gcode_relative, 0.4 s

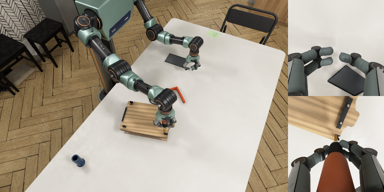R 669 -405 195, 2 1 -100, 72 70 2, 18, tips 0 -20 145, 12 15 146, -12 16 146. L 593 136 42, 0 0 -100, -75 -67 0, 11, tips 0 15 130, 12 -13 131, -12 -13 131. Base. Camera 838 -795 1088, -33 45 -83, 85 52 -5

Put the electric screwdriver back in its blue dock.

T1 G91 G1 X0.0 Y-0.9 Z7.2 A0.0 B0.0 C0.0 S3.4
T2 G91 G1 X0.0 Y0.0 Z0.0 A0.0 B0.0 C0.0 S10.4
